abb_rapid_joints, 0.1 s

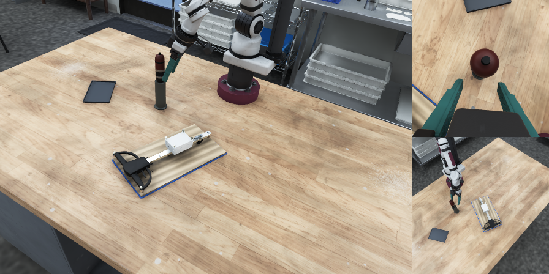R joints 19 6 138 -46 35 81, 255 -164 909, 8 -35 -93, -97 -23 0, 56. Camera 1030 378 1448, -68 -33 -66, -50 86 8
MoveAbsJ [18.6,6.0,138.2,-46.4,34.9,81.3], vmax, fine, tool0;
g_MoveTo 55.9;

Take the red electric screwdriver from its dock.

MoveAbsJ [21.4,8.5,136.9,-47.5,32.5,81.2], vmax, fine, tool0;
